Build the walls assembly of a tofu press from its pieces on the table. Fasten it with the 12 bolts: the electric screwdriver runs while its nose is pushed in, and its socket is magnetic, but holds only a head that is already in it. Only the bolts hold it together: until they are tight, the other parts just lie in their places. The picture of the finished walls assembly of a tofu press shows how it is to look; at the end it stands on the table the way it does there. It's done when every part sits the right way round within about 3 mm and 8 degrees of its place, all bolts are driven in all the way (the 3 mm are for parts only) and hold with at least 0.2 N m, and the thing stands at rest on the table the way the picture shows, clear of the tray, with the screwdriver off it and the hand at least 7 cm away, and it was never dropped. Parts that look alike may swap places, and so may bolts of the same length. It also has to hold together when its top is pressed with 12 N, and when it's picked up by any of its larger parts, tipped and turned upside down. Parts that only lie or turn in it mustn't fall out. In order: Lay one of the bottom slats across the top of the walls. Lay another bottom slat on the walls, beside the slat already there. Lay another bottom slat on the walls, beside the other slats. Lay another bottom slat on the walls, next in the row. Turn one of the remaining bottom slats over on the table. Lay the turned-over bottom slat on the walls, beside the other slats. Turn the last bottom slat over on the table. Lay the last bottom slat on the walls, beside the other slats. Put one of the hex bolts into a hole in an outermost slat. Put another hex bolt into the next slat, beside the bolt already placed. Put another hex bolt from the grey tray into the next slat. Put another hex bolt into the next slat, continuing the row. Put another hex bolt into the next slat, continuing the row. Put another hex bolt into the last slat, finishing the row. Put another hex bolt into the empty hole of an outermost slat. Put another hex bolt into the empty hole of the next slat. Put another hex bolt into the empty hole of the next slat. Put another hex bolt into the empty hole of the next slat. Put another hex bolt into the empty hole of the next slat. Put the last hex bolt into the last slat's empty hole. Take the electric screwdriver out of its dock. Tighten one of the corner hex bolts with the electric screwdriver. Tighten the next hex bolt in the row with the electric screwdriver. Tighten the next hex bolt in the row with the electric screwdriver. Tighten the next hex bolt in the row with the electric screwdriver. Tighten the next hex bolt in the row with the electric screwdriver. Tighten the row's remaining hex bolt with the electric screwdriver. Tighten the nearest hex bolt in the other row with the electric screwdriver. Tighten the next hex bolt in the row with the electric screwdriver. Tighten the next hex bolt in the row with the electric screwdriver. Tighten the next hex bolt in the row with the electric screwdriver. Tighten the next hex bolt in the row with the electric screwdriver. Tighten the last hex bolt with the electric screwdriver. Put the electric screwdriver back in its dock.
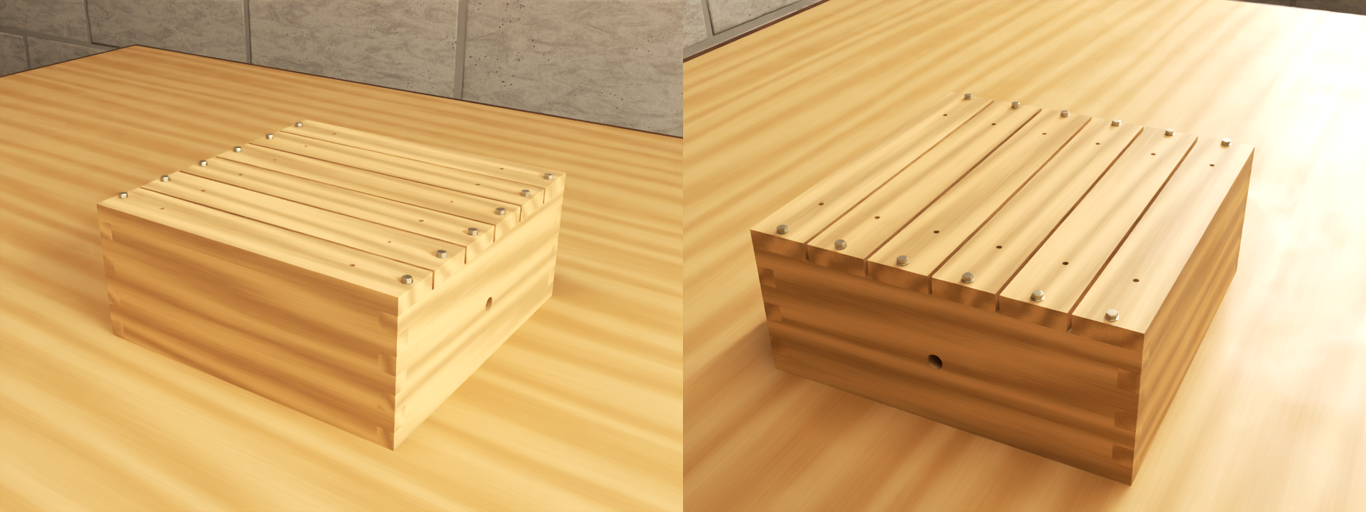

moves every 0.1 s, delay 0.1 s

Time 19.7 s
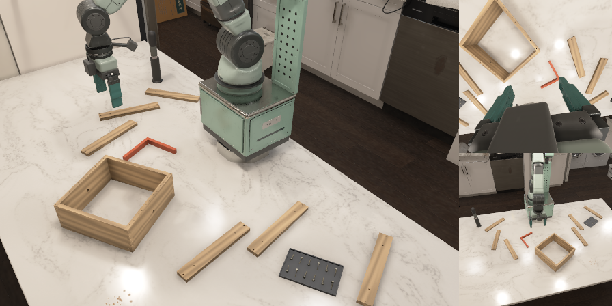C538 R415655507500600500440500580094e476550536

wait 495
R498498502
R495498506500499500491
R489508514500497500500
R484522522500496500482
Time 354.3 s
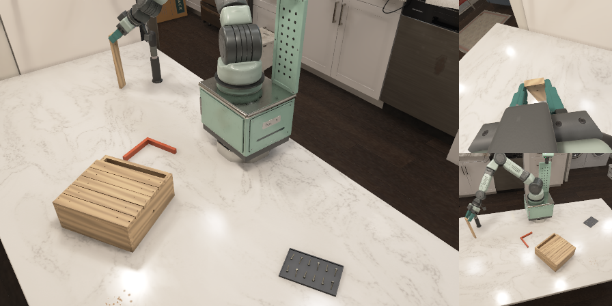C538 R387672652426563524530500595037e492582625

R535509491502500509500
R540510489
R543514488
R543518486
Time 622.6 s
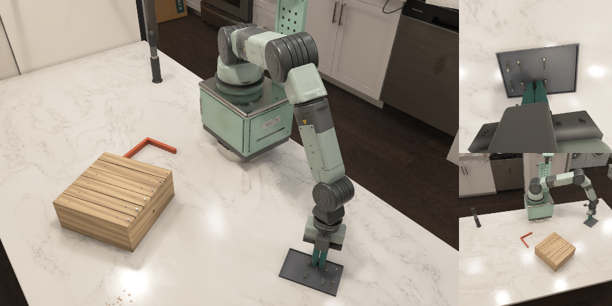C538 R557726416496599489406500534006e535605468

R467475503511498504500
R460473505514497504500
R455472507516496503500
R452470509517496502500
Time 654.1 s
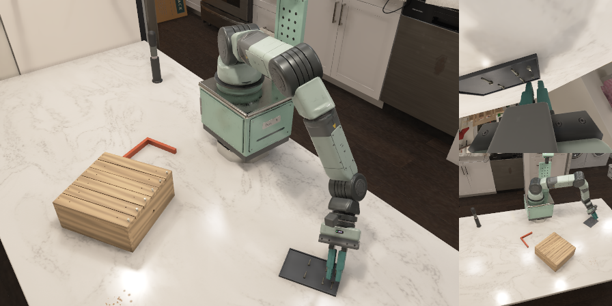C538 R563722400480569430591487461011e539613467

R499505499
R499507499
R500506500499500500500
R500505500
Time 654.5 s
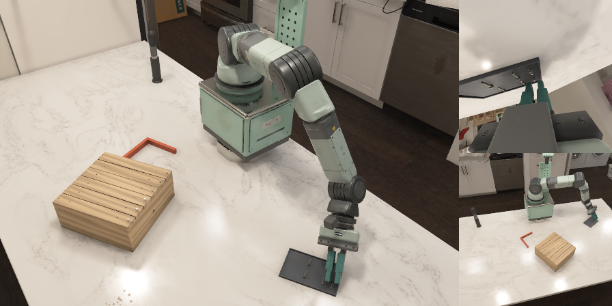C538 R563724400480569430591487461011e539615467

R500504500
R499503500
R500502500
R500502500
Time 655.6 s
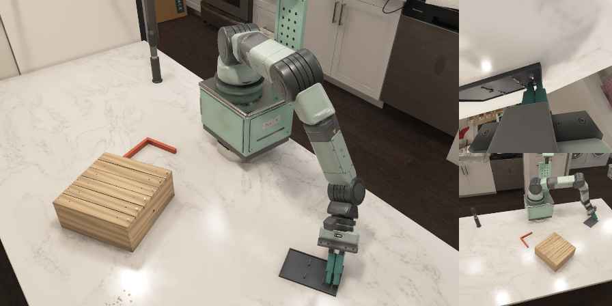C538 R563725400480568429591486461006e539616466

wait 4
Re515495507
hold
R500502500501500500500
hold
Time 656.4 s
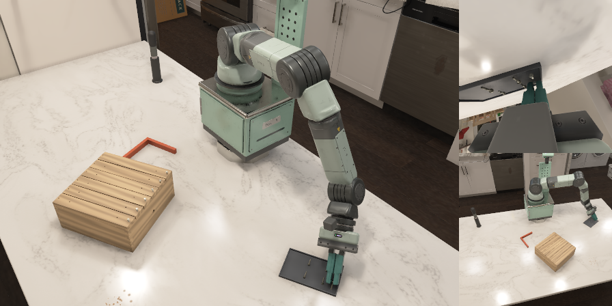C538 R563725400480568429591486461006e543615468

R499502500
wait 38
R499501500
R496495499500501499500
R491488498500503498500
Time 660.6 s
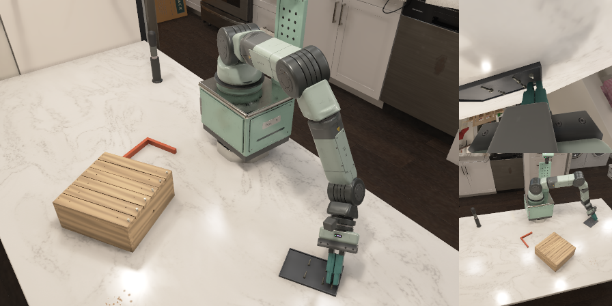C538 R563725400480568430591486461006e543615468

R482482494500507497500
R471480491500512495500
R463481488499515493500
R458480488498516492500
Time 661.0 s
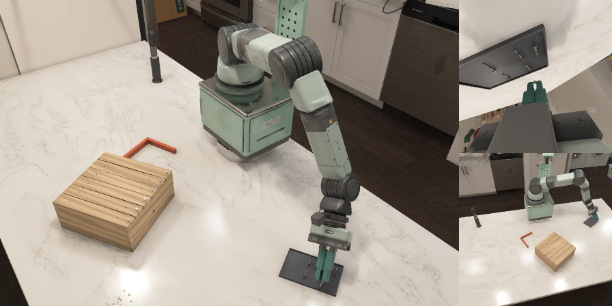C538 R551717396474569433582479447006e536607468

R455479490498517492500
R455479492498517492500
R455479492497517492500
R455479494497517493500
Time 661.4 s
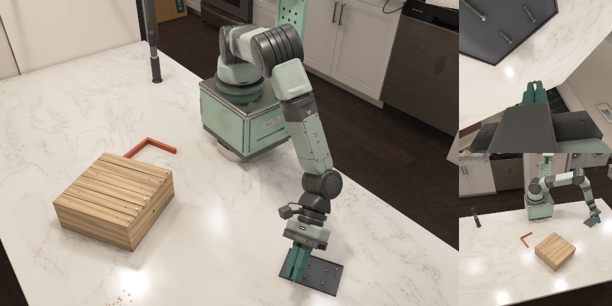C538 R534709393468570437566469432006e527601467

R455480496497518493500
R456481498497517493500
R455481500496517492500
R456481501496517492500
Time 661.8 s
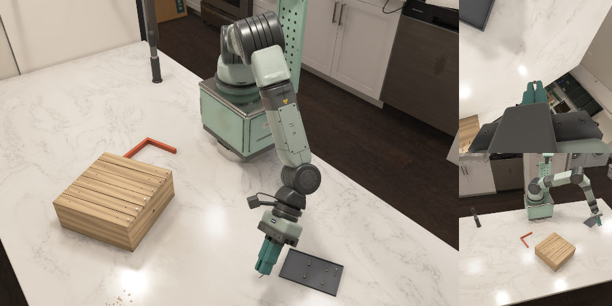C538 R515701392460571442543459420006e517595469

R457483500497517492500
R458485499497517492500
R456486500496517492500
R456488503495517492500
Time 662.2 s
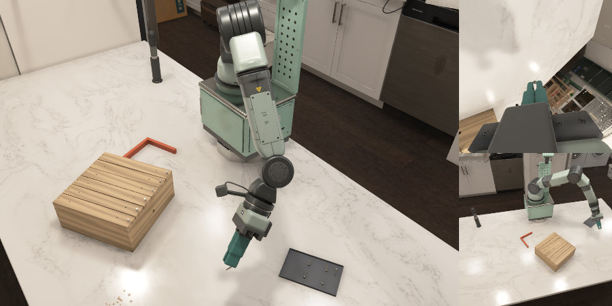C538 R494693392455574450513450414006e504588472

R456491505495517492500
R456494506495516492500
R456495508495516492500
R457495511495516492500
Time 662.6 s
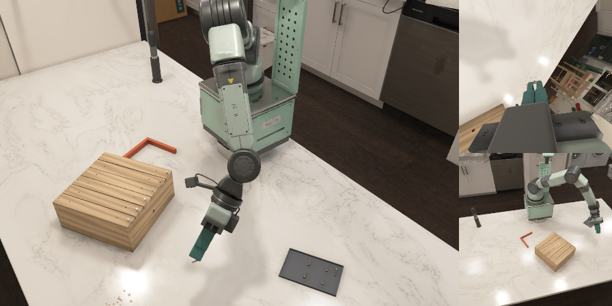C538 R475690396452576456486443419006e495585475

R460497512495516492500
R460499512495517492500e476497508
R460500513495516492500
R459500515494516491500
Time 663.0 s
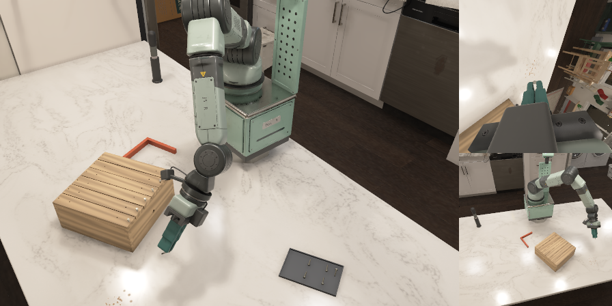C538 R460689400451578461463441428006e488583478

R460501516494516491500
R460502518494516491500
R463503517493515491500
R463503518493516491500
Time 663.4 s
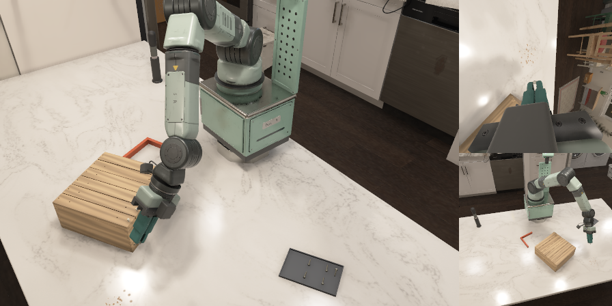C538 R443689408453581465440441445006e479582482

R465503518493515491500
R465503518493515491500
R466503519493515491500
R467503519493515492500
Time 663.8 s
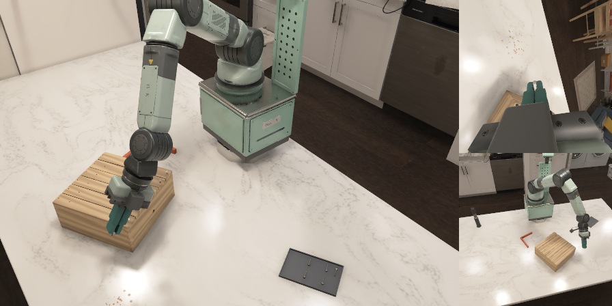C538 R428691415456583466423445467006e470582487

R466503521493515491500
R469503520492514491500
R469503522492515491500
R470503524492515491500e479501518
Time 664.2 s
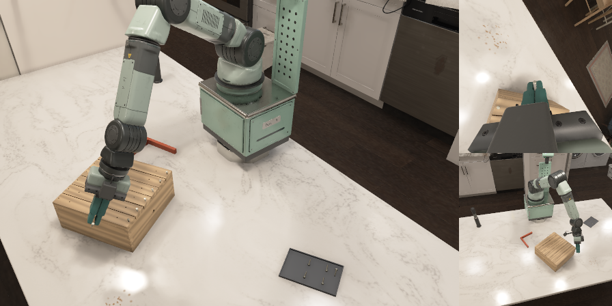C538 R413692426459585466411455495006e460582495

R471503524492515491500
R472502525492515491500
R473502525492514491500
R473502526491514491500
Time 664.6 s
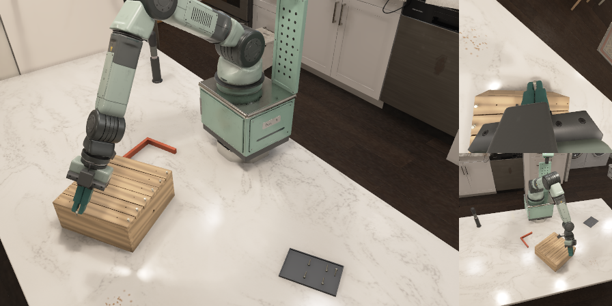C538 R401693436463586464407468519006e452582503

R473503526491515491500
R476502525491514492500
R475502527491514492500
R476503526492514491500
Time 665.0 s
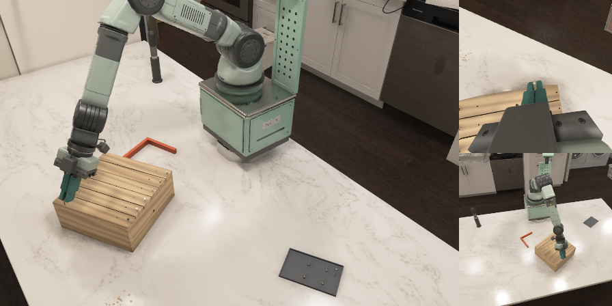C538 R391694446465585460410482540006e445583511

R481505523493512492500
R484507520494510494500
R490508513496506497500
R495509507498503498500
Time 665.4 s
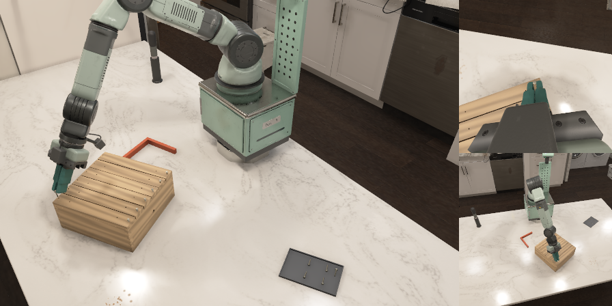C538 R384696456467584458417495556006e437586523

R499506502
R499502501
hold
hold
hold
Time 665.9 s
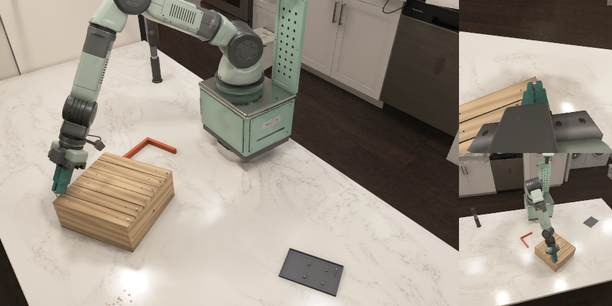C538 R383698457467584457418497557006e436587524

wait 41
R500502501
R501503502
R501505502
R500505501
R500504501
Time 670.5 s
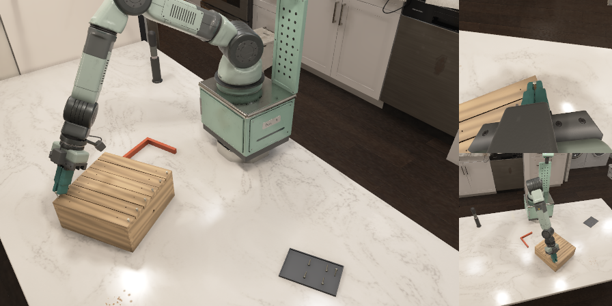C538 R383699457467584457418497557006e436587523

R500503500
R500503500
hold
R500501500
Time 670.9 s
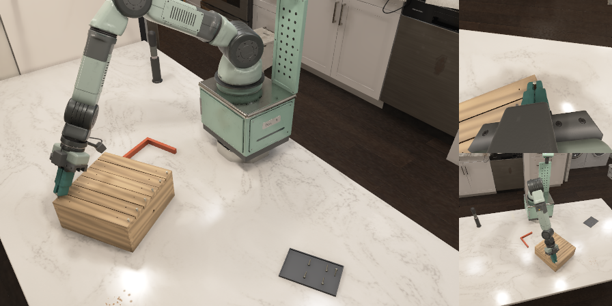C538 R383701458467584457418497557006e436588521

R500502500
hold
hold
hold
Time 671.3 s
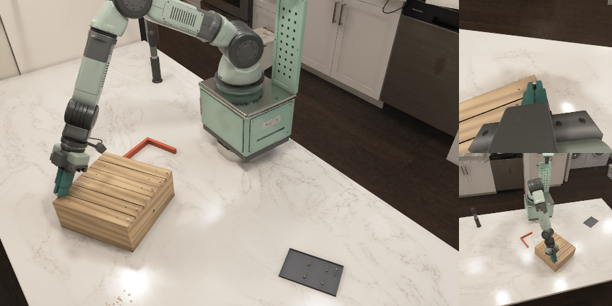C538 R383701458467584457418497557006e436588521

hold
hold
hold
hold
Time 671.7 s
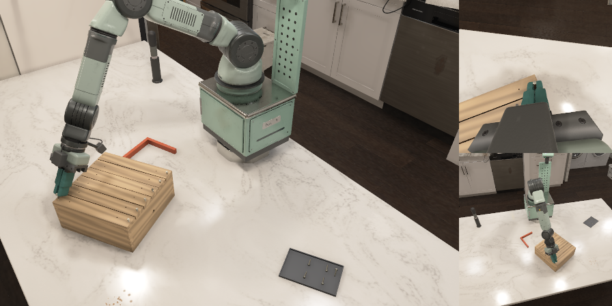C538 R383701458467584457418497557006e436588521

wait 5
R500501500500500500514
R500501500500500500506
hold
R501501500
R500500501
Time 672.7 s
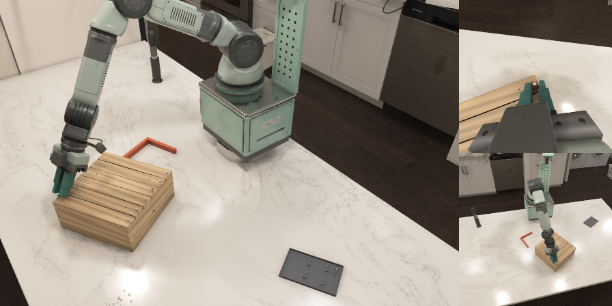C538 R383701457467584457418497557012e436588521

R500499501
hold
hold
hold
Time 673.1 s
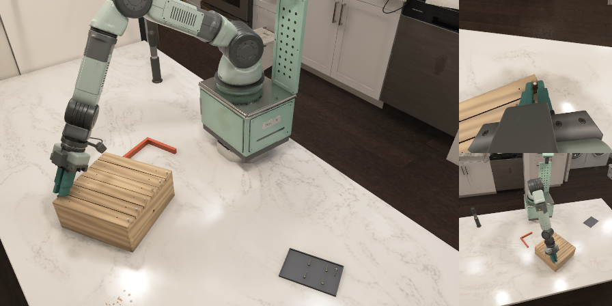C538 R383701458467584457418497557012e436588521

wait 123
R502495498
R506491494
R514489484500499499500
R524491474499499498500
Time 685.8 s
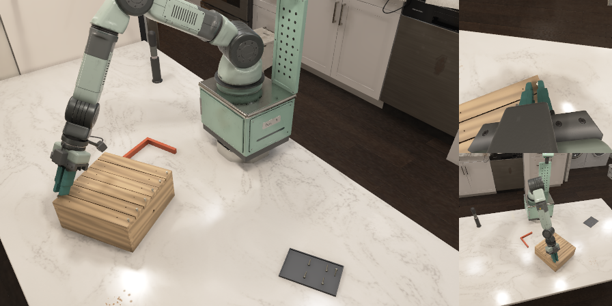C538 R386698454468584457417497556012e438586520

R532493469499498497500
R538493466499497497500
R540494465499497497500
R541496466499498497500
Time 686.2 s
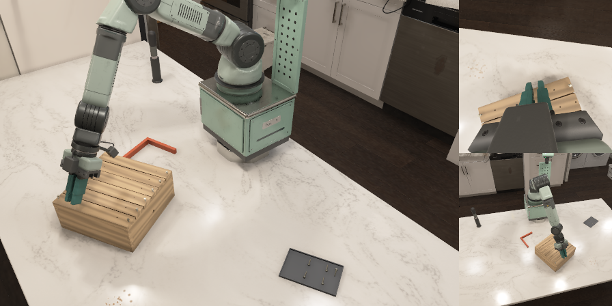C538 R399695442472585455416501554012e443584514

R542496468499498497500
R545495468499497497500
R546495471499497497500
R547496473500497496500
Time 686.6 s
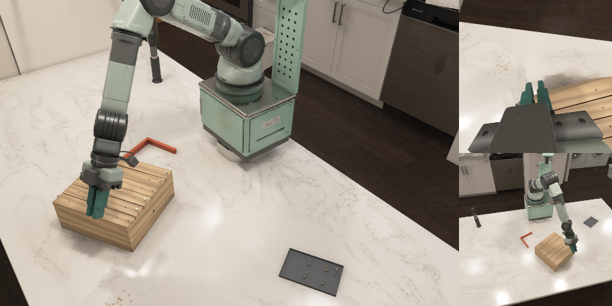C538 R417693428478585453414506550012e452581503

R548496474501497495500
R550497475502497495500
R550498478502498496500
R549500481503498495500e512502488
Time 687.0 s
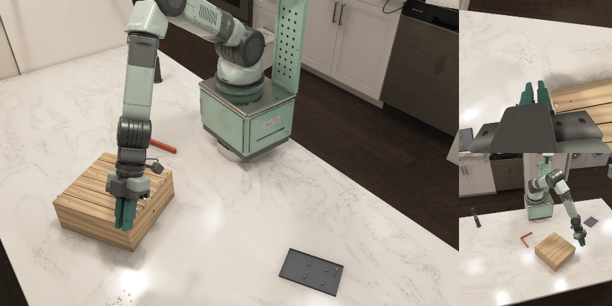C538 R441692415486587453412511547012e462579495

R550501483504497495500
R550501484505497495500
R551501486505497495500
R553503488506497495500e509508487
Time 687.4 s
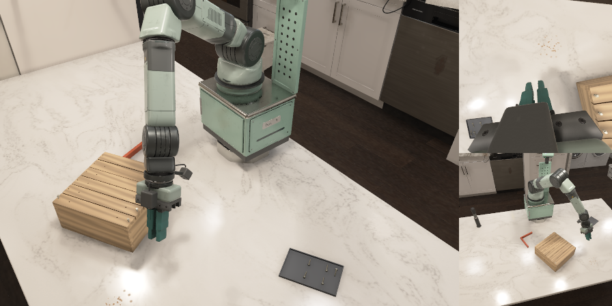C538 R459692409493591458412514545012e465581491

R554506490507497495500
R554508492508498495504
R554510494508498496500
R554512497508497497500
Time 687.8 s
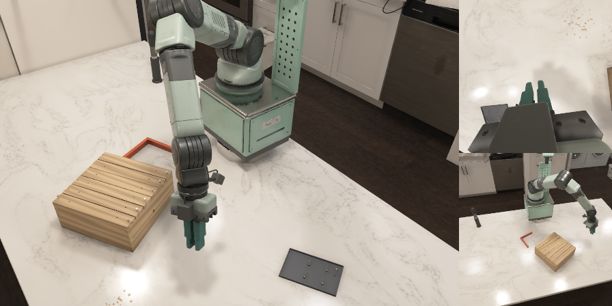C538 R483695404502595468411516543015e470585485

R551515500508497497497
R550517502508498497500
R550519504509498498500
R549519506509498499500
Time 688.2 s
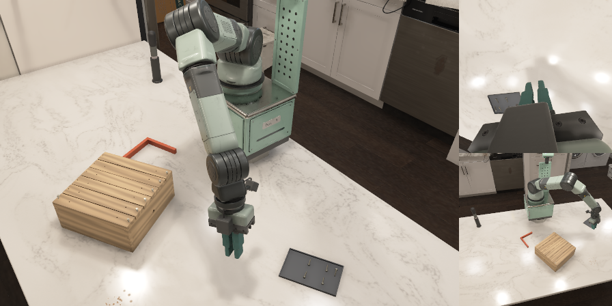C538 R505702404507598480410515542013e480591476

R549519507509498499500e524521483
R548520508509498500500
R546521510509498500500
R547522513509498501500
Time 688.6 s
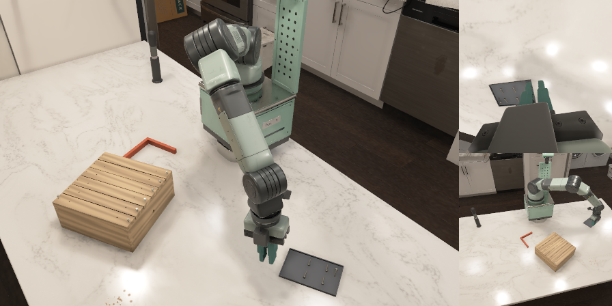C538 R525710407508599494409510541013e490600469

R545522514509498502500
R542522514508498502500
R536521513507498501500
R528519512506499501500
